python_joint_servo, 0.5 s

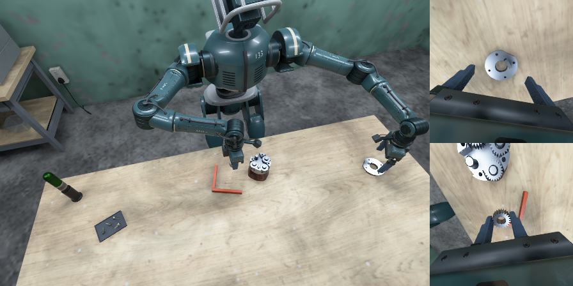R joints 96 36 -101 110 92 -81 -15, 415 -116 130, 0 0 -100, 100 -2 0, 36. L joints 72 59 -76 58 83 -84 -126, 516 512 72, 0 -1 -100, -83 56 0, 110. Torso joints 348. Base. Camera 875 -250 907, -59 8 -80, 21 98 -5
right.servo_j([1.672, 0.625, -1.771, 1.917, 1.600, -1.413, -0.268])
right.gripper.move(0.036)
left.servo_j([1.259, 1.029, -1.323, 1.014, 1.453, -1.473, -2.192])
left.gripper.move(0.110)
torso.move(0.348)
base.move(0.000, 0.000, 0.000)

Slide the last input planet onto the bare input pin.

right.servo_j([1.683, 0.321, -1.729, 1.843, 1.639, -1.427, -0.261])
right.gripper.move(0.000)
left.servo_j([1.242, 1.020, -1.321, 0.999, 1.444, -1.453, -2.217])
torso.move(0.343)
